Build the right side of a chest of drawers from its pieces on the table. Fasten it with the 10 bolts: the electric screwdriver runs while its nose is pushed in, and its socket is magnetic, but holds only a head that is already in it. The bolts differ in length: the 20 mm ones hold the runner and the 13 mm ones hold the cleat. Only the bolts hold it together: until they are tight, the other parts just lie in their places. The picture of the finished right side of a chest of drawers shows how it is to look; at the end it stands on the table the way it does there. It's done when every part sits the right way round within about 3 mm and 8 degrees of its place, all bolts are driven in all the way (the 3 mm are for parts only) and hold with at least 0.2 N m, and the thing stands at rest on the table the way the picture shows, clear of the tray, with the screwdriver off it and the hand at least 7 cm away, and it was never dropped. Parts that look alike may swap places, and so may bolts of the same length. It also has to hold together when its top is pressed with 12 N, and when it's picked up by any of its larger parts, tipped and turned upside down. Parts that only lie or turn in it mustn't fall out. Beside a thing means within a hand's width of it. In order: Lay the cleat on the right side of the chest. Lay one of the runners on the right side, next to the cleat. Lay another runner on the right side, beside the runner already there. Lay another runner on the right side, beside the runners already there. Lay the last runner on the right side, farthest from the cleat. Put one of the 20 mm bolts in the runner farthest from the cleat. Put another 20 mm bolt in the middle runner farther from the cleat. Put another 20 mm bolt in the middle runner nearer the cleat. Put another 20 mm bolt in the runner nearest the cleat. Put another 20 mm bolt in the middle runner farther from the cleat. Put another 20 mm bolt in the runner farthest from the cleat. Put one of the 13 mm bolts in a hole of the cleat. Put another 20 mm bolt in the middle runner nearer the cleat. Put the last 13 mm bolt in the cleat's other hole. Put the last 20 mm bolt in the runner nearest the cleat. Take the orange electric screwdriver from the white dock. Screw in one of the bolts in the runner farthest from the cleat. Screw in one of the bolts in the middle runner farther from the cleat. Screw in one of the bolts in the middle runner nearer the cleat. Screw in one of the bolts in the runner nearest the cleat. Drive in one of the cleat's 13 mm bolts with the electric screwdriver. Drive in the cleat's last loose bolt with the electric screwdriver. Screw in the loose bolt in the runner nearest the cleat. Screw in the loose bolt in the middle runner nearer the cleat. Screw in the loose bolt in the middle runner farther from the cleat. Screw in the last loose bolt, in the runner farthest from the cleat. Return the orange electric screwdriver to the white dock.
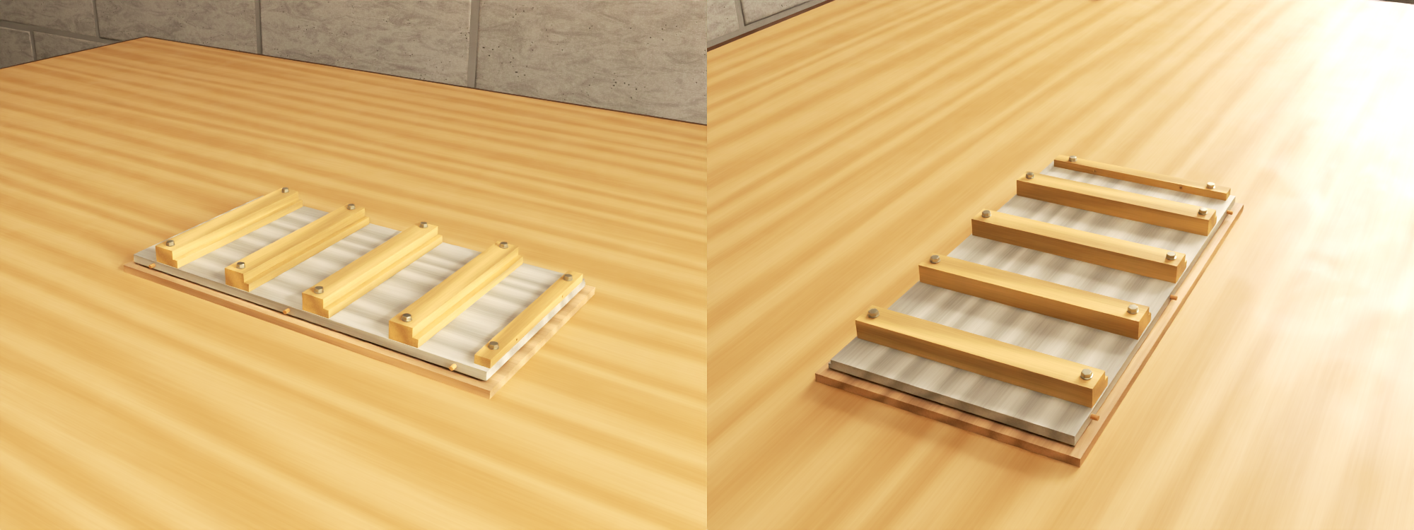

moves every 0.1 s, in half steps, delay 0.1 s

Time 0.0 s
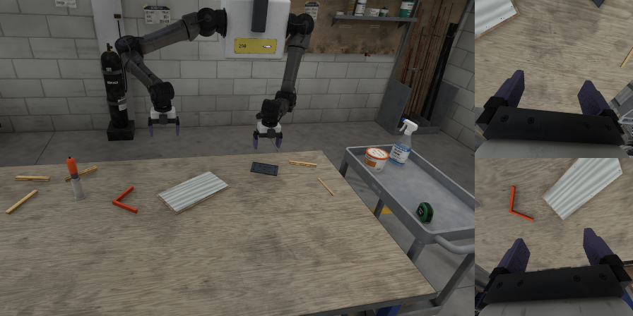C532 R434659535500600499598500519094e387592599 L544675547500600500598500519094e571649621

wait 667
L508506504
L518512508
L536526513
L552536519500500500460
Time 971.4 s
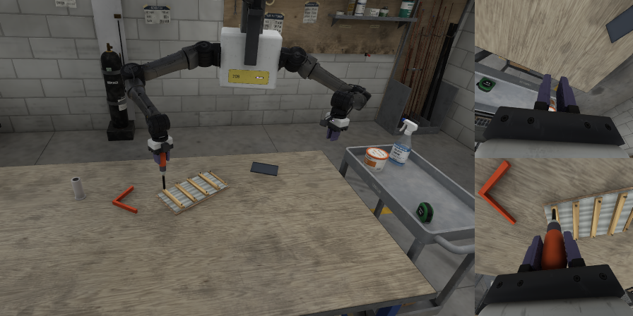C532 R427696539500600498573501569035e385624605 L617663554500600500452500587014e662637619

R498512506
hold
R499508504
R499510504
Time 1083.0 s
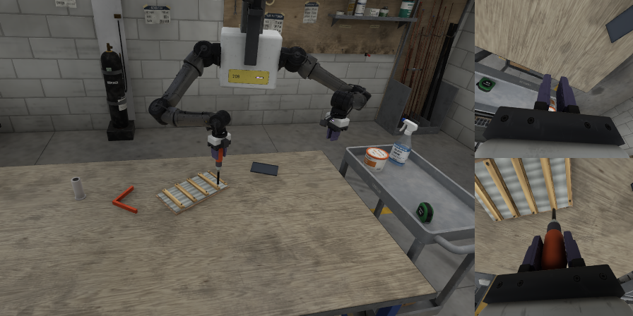C532 R490693550500600499573501568035e420659590 L617663554500600500452500587014e662637619

R500506500
R500504500
R500504500
hold
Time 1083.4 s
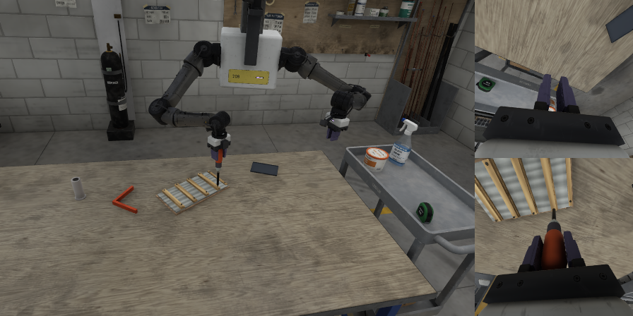C532 R490694550500600499573501568035e420659590 L617663554500600500452500587014e662637619

R500502500
R501504498
R500504500
R499506502
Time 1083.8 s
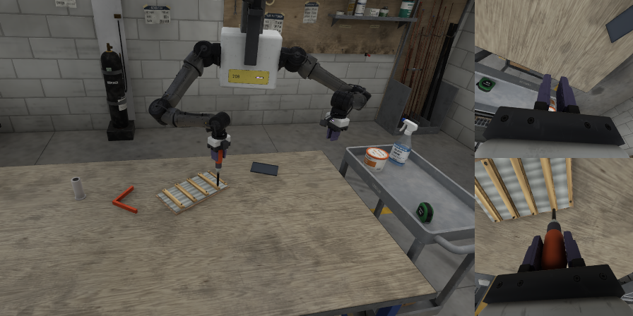C532 R490695550500600499573501568035e420660591 L617663554500600500452500587014e662637619

R499506504
R499504504
R499506504
R499508504
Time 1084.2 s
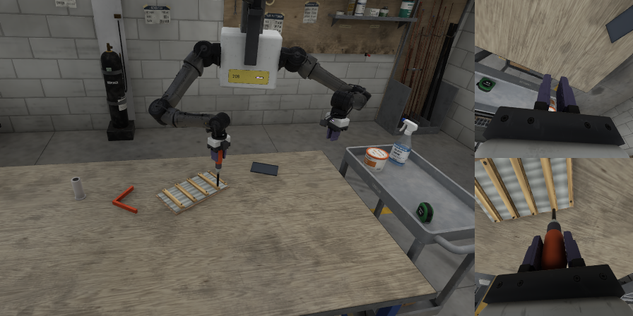C532 R490696550500600498573501568035e420660591 L617663554500600500452500587014e662637619

R499508504
R499508504
R499508504
R499508504
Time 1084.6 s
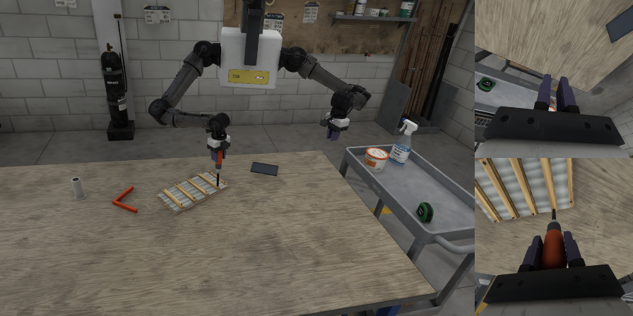C532 R490696550501600498573501568035e419660591 L617663554500600500452500587014e662637619

hold
R499508504
hold
R499508504
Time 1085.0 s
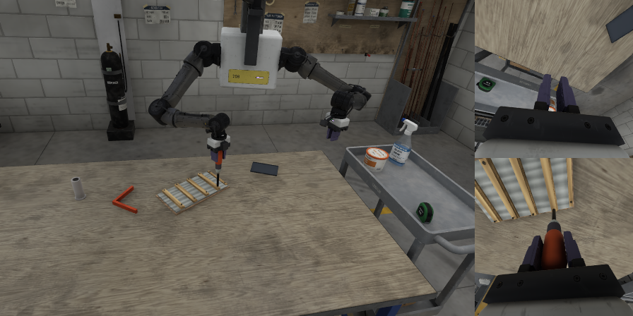C532 R490696550501600498573501568035e419660592 L617663554500600500452500587014e662637619

hold
hold
hold
hold
